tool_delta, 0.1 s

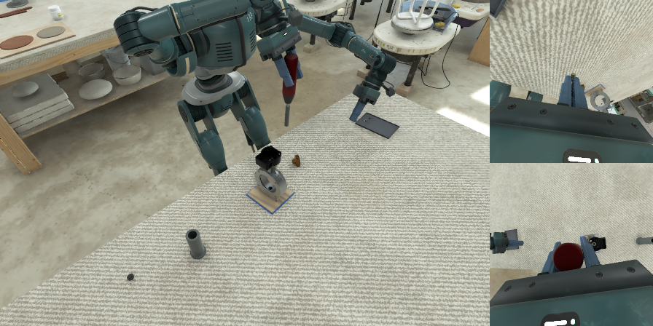R 103 417 687, 38 87 -31, -63 0 -77, 35. L 369 723 894, -41 85 -34, -4 -39 -92, 3. Base. Camera 836, -4 73 69, 100 5 0

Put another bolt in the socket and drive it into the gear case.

R500500499500500500465 L478522507491494528501 B500500500
